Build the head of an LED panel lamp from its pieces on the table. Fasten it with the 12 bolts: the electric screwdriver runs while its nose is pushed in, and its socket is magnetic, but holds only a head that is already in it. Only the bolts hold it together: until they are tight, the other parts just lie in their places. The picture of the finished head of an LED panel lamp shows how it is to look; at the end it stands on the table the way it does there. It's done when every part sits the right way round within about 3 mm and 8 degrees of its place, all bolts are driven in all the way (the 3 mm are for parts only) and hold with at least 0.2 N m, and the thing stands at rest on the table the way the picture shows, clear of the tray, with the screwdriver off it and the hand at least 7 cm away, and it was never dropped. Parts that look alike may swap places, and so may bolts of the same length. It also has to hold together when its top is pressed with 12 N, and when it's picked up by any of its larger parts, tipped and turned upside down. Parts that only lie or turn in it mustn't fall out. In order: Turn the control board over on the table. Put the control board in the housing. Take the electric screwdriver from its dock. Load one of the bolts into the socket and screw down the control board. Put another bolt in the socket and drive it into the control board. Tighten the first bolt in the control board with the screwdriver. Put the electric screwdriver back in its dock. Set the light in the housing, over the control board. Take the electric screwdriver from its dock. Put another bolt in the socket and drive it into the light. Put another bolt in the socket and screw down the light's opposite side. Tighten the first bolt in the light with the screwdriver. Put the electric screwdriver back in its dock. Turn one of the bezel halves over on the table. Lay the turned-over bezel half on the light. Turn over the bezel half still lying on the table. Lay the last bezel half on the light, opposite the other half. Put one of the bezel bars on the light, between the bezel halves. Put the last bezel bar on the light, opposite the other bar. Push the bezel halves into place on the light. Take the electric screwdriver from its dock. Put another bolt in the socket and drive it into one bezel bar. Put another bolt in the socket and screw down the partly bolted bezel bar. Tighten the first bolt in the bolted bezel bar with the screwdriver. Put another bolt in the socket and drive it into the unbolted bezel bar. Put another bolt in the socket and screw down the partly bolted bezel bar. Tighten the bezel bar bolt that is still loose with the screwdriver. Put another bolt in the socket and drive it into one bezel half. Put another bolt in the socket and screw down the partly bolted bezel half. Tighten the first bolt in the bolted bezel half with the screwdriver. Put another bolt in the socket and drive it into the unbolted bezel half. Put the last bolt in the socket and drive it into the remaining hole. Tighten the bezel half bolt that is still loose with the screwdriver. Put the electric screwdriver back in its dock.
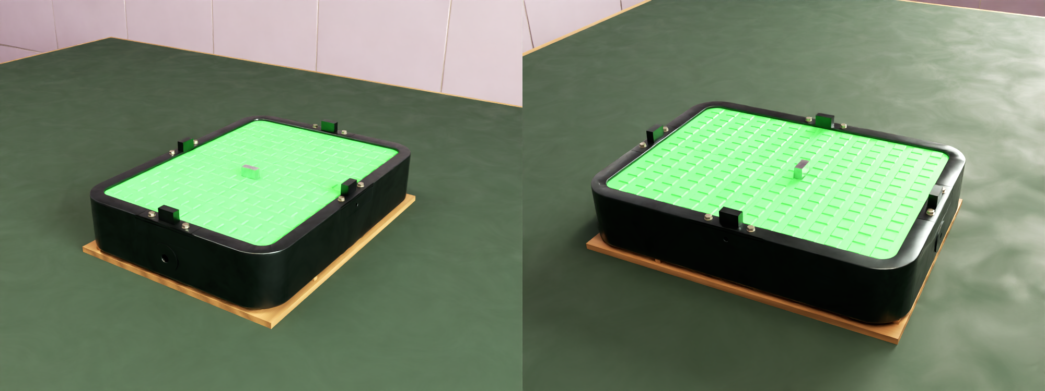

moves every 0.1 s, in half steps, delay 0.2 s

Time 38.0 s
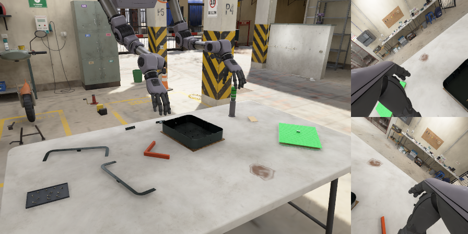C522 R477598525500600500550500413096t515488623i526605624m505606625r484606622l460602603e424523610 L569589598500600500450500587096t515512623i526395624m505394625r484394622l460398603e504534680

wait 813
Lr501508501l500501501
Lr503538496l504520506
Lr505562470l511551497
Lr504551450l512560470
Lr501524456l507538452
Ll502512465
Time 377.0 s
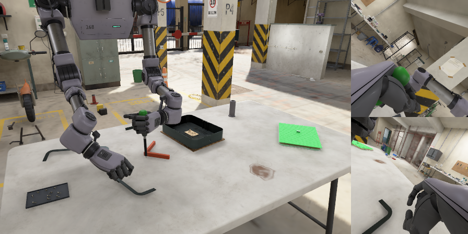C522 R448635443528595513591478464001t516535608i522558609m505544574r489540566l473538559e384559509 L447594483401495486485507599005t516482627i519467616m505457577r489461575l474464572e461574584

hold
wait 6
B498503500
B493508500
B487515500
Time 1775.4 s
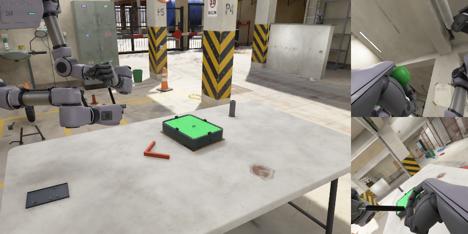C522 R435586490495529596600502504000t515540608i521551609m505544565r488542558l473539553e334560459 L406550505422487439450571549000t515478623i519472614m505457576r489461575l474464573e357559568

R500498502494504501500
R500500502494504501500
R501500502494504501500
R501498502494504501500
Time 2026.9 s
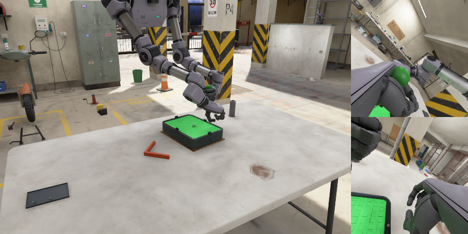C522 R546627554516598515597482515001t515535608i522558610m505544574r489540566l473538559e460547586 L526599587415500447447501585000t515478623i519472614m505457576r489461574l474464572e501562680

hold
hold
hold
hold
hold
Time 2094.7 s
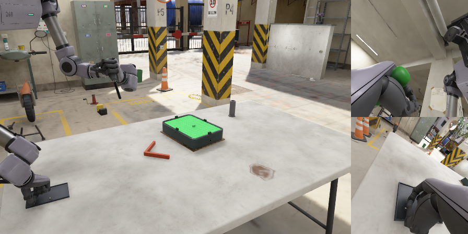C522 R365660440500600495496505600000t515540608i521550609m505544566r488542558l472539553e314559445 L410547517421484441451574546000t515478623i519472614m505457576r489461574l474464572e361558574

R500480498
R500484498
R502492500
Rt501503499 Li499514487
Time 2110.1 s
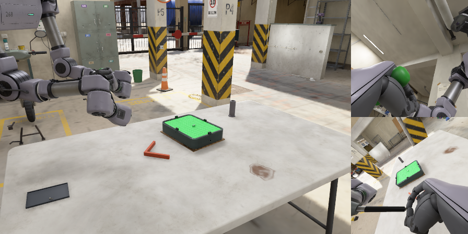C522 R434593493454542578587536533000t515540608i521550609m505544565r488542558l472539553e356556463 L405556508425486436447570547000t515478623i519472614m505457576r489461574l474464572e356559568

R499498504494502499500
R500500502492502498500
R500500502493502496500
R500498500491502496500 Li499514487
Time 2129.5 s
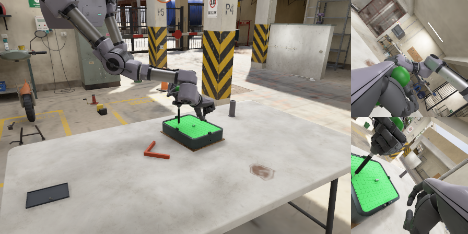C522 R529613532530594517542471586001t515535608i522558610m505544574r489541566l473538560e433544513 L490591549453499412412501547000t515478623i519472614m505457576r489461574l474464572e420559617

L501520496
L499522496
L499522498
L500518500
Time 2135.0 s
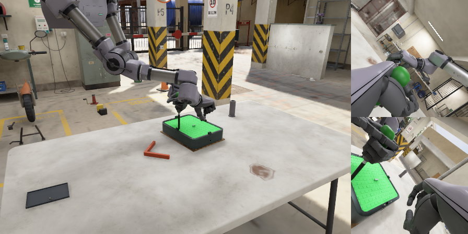C522 R529613532530594517542471586001t515535608i522558610m505544574r489541566l473538560e434544514 L491599549452499412412501548000t515478623i519472614m505457576r489461574l474464572e426557617

hold
hold
hold
hold
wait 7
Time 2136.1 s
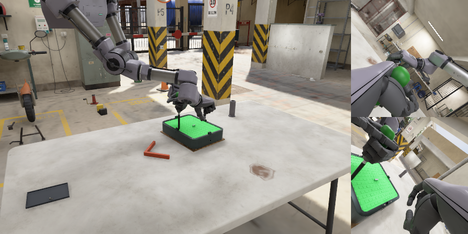C522 R529613532530594517542471586001t515535608i522558610m505544574r489541566l473538560e434544514 L491599549452499412412501548000t515478623i519472614m505457576r489461574l474464572e426557617

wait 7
Li499514487
hold
hold
Li499515487
hold
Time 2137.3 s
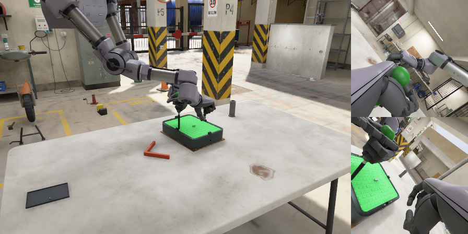C522 R529613532530594517542471586001t515535608i522558610m505544574r489541566l473538560e434544514 L491599549452499412412501548000t515478623i519472614m505457576r489461574l474464572e426557617

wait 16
B500502499
Li499514487
hold
hold
Li499515487
hold
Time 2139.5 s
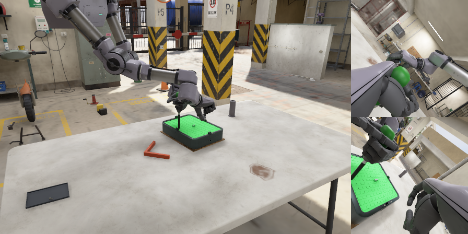C522 R529613532530594517542471586001t515535608i522558610m505544574r489541566l473538560e434544514 L491599549452499412412501548000t515479623i519472614m505457576r489461574l474464572e426557617

hold
hold
hold
hold
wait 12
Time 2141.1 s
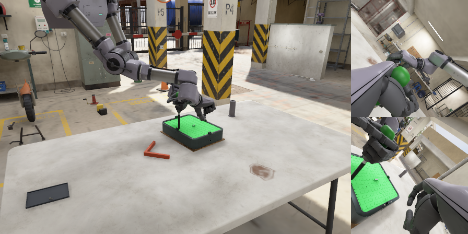C522 R529613532530594517542471586001t515535608i522558610m505544574r489541566l473538560e434544514 L491599549452499412412501548000t515479623i519472614m505457576r489461574l474464572e426557617

hold
Li499514487
hold
hold
Li499515487
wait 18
Li499514487
hold
hold
R500502500 L500500500i499515487
R500506500e500506500 L500504500e500506500
R500508500 L500508500
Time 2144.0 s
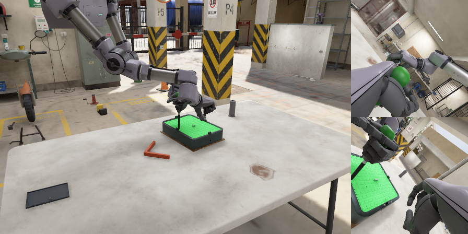C522 R529613532530594517542471586001t515535608i522558610m505544574r489541566l473538560e434544514 L491599549452499412412501548000t515479623i519472614m505457576r489461574l474464572e426557617

R500508500e500512500 L502508500e500512500
R502504500 L502504500
hold
hold
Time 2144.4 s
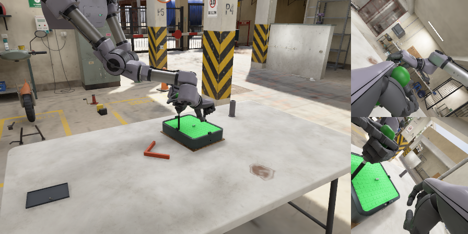C522 R529615532530594517542471586001t515535608i522558610m505544574r489541566l473538560e434546514 L491600549452499412412501548000t515478623i519472614m505457576r489461574l474464572e426559617

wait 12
Li499514487
hold
hold
Li499515487
hold
hold
R500502500 L500502500
R500506500e500508500 L500506500e500508500
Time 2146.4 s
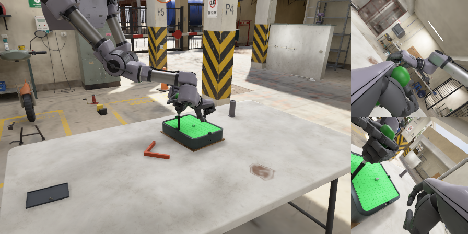C522 R529615532530594517542471586001t515535608i522558610m505544574r489541566l473538560e434545514 L491601549452499412412501548000t515478623i519472614m505457576r489461574l474464572e426559617

R500508498 L502508500
hold
hold
L500500500
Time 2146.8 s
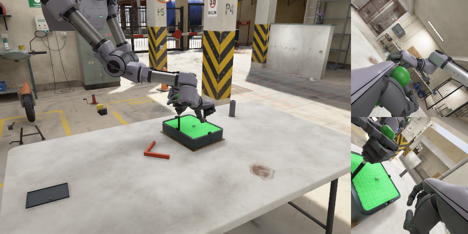C522 R529616532530594517542471586001t515535608i522558610m505544574r489541566l473538560e434546514 L491602549452499412412501548000t515478623i519472614m505457576r489461574l474464572e426560617

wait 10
Li499514487
hold
hold
Li499515487
hold
hold
R500504500e498510501 L500504500i499515487e498508500
R500510500e498516501 L500508500e498514500
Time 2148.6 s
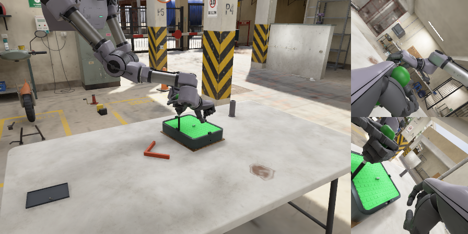C522 R529616532530594517542471586001t515535608i522558610m505544574r489541566l473538560e434546514 L491602549452500412412501548000t515478623i519472614m505457576r489461574l474464572e426560617

R500510502 L500510500
hold
L500506502
hold
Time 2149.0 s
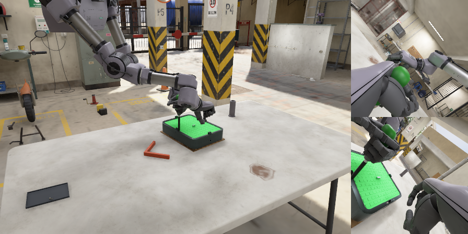C522 R529618532530594517542471586001t515535608i522558610m505544574r489541566l473538560e434548514 L491603549452500412412500548000t515478623i519472615m505457576r489461574l474464572e425562617

hold
hold
hold
hold
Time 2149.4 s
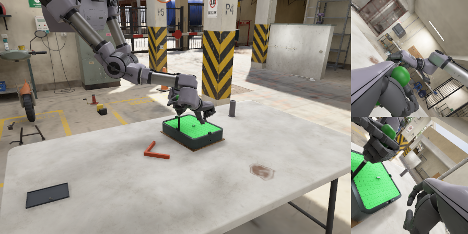C522 R529617532530594517542471586001t515535608i522558610m505544574r489541566l473538560e434548514 L491603549452500412412500548000t515478623i519472615m505457576r489461574l474464572e425562617

hold
hold
hold
hold
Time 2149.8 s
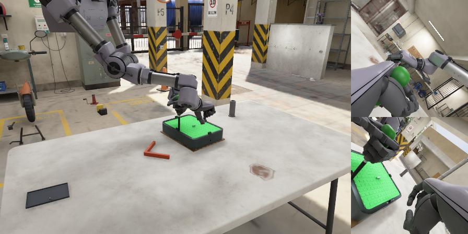C522 R529617532530594517542471586001t515535608i522558610m505544574r489541566l473538560e434548514 L491603549452500412412500548000t515478623i519472614m505457576r489461574l474464572e425562617

hold
hold
hold
hold
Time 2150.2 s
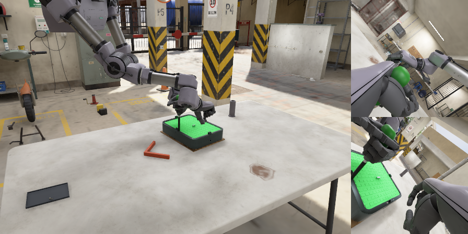C522 R529617532530594517542471586001t515535608i522558610m505544574r489541566l473538560e434548514 L491603549452500412412500548000t515478623i519472614m505457576r489461574l474464572e425562617

hold
hold
hold
hold
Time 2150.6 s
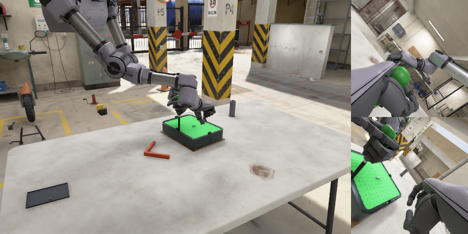C522 R529617532530594517542471586001t515535608i522558610m505544574r489541566l473538560e434548514 L491603549452500412412500548000t515478623i519472614m505457576r489461574l474464572e425562617

R500500500
R500494500 L500496502
R500482500e498486500 L500484502e504484501
R500472500e500472500 L500476502e506470501
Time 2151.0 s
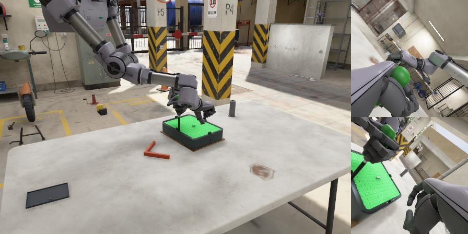C522 R529617532530594517542471586001t515535608i522558610m505544574r489541566l473538560e434548514 L491603549452500412412500548000t515478623i519472614m505457576r489461574l474464572e425562617

R502474500e502470499 L502472500e504470499
hold
R498500500
hold
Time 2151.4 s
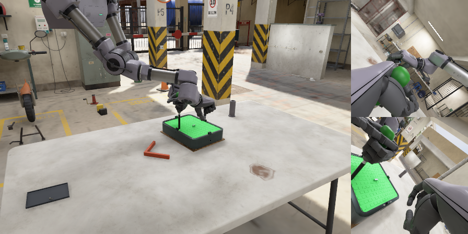C522 R529612532530594517542471586001t515535608i522558610m505544574r489541566l473538560e434543514 L491598549452499412412501548000t515479623i519472614m505457576r489461574l474464572e426557617

hold
hold
hold
hold
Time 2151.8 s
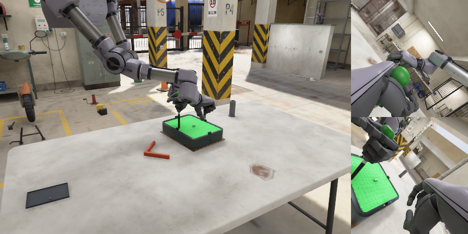C522 R529613532530594517542471586001t515535608i522558610m505544574r489541566l473538560e434543514 L490598549452499412412501548000t515479623i519472614m505457576r489461574l474464572e426557617

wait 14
R496500499 L502494500
R489504495500502500500 L500488502500500498500
R475510486500504502500 L495480503497502495500
R461518476499506504500i500499500 L491474504493504494500
R442526467499510506500 L491464504490506491500
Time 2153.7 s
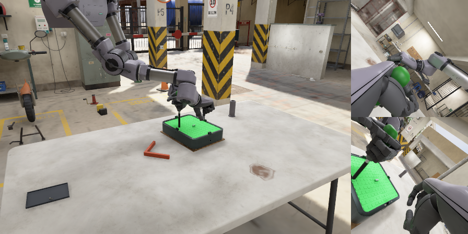C522 R526613531530594516544471585001t515535608i522558610m505544574r489541566l473538560e430546514 L490596549452499412412502548000t515479623i519472614m505457576r489461574l474464572e424557618

R427530460498514508500t500501500 L488460507488508489500
R418532455498514508500 L484458508487510487500
R415532451498514508500 L484460506484510488500
R417532451500514508500 L485458504482510487500
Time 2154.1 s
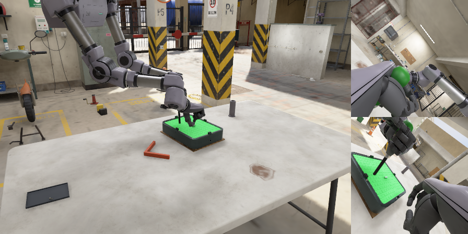C522 R511619522526596513553475581000t515536608i522557610m505544574r489541566l473538560e414555513 L487588551447495416416513552000t515479623i519472614m505457576r489461574l474464572e423558619

R417534451500516508500t500501500i500499500 L484458506483510486500
R417532451498516508500 L482458508485510486500
R415532451498514510500 L482458508484510488500
R418532449498514510500 L484458508484510488500
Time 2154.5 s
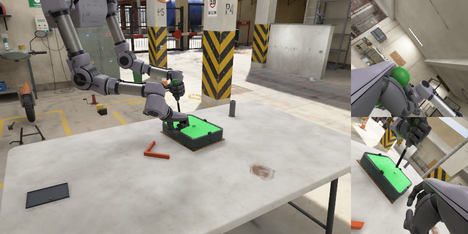C522 R493626512522597509563479575000t515536608i522556610m505544574r489541566l473538560e396560509 L483579552440490420421527555000t515479623i519472614m505457576r489461574l474464572e422558620

R422534450498514508500 L486458509483508486500
R419534453498514508500 L486456509483508486500
R420534456498514508500t500501500i500499500 L482458508484510488500
R423534454498514508500t501502499i500498499m500500499l500500499 L482458506484510488500
